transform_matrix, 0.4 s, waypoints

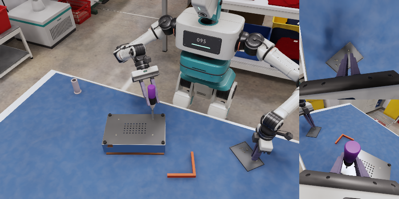R 508 -93 230, 46 53 -71, 76 -65 0, 36. L 452 416 41, 2 -5 -100, 95 32 0, 9. Base. Camera 1268 360 1111, -61 -38 -70, -49 87 -5
right matrix: 0.462 0.758 0.460 0.508 0.539 -0.652 0.533 -0.093 0.704 0.001 -0.710 0.230; gripper: 0.036
left matrix: -0.319 0.948 0.015 0.452 0.946 0.320 -0.045 0.416 -0.048 0.000 -0.999 0.041; gripper: 0.009
base: 0.000 0.000 0.000

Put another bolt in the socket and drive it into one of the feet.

right matrix: 0.461 0.758 0.461 0.508 0.539 -0.652 0.533 -0.092 0.705 0.002 -0.710 0.227; gripper: 0.000
left matrix: -0.350 0.937 0.017 0.453 0.936 0.350 -0.045 0.417 -0.048 0.000 -0.999 0.031
